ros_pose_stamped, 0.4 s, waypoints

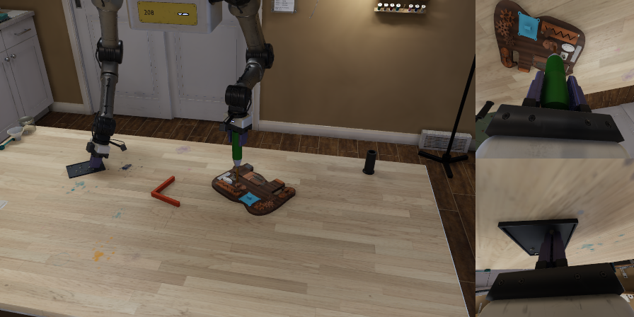R 145 -361 782, 32 -27 -91, 66 76 0, 2. L 157 256 979, 1 0 -100, -46 -89 0, 37. Base. Camera 1520 552 1780, -83 -18 -53, -21 98 0
right_pose: {position: {x: 0.1451, y: -0.3610, z: 0.7818}, orientation: {x: 0.341, y: 0.915, z: -0.075, w: 0.201}}
right_gripper: {position: 0.0016}
left_pose: {position: {x: 0.1568, y: 0.2557, z: 0.9792}, orientation: {x: 0.971, y: -0.238, z: 0.007, w: 0.000}}
left_gripper: {position: 0.0368}
base: {forward: 0.0000, left: 0.0000, turn_left: 0.000}

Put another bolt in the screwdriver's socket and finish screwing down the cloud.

right_pose: {position: {x: 0.1449, y: -0.3605, z: 0.7806}, orientation: {x: 0.341, y: 0.915, z: -0.075, w: 0.201}}
right_gripper: {position: 0.0003}
left_pose: {position: {x: 0.1563, y: 0.2573, z: 0.9849}, orientation: {x: 0.971, y: -0.238, z: 0.008, w: 0.000}}
left_gripper: {position: 0.0000}
